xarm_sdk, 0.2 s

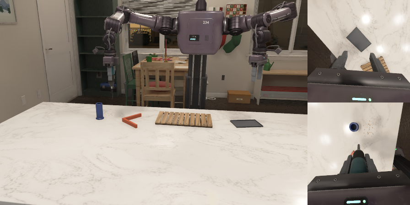R 482 -478 1003, 0 0 -100, -100 0 0, 33. L 463 297 1021, 1 0 -100, 82 -58 1, 60. Base. Camera 1759 -37 1273, -94 -15 -30, -16 99 0
right.set_servo_cartesian([481.5, -478.4, 1003.2, 180.0, -0.2, -90.1])
right.set_gripper_position(256)
left.set_servo_cartesian([462.9, 297.4, 1021.3, 179.7, -0.2, 54.6])
left.set_gripper_position(464)
base.move(0.0, 0.0, 0.0)

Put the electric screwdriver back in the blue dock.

right.set_servo_cartesian([482.8, -483.7, 1000.6, 179.9, 0.1, -90.2])
right.set_gripper_position(0)
left.set_servo_cartesian([464.3, 291.8, 1022.3, 179.9, -0.4, 54.6])
base.move(10.1, -42.6, -0.1)
